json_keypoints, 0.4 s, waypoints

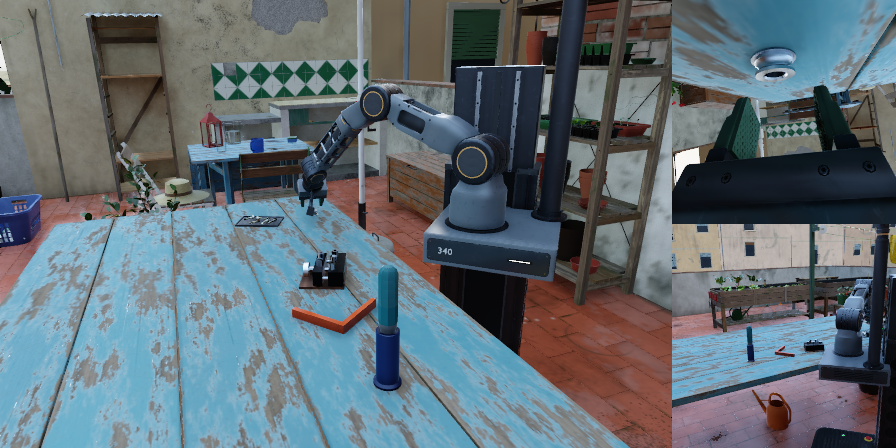R -160 -608 811, -56 -39 -73, 57 -82 -1, 54. Base. Camera 1260 194 1277, -85 -42 -32, -44 90 -3
{"arm": {"points": [-92.8, -561.1, 898.7, -181.3, -577.1, 811.1, -138.9, -637.9, 810.7]}, "base": [0.0, 0.0, 0.000]}

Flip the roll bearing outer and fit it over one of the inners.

{"arm": {"points": [-95.6, -560.2, 876.8, -183.0, -577.8, 789.1, -142.9, -635.4, 788.8]}}
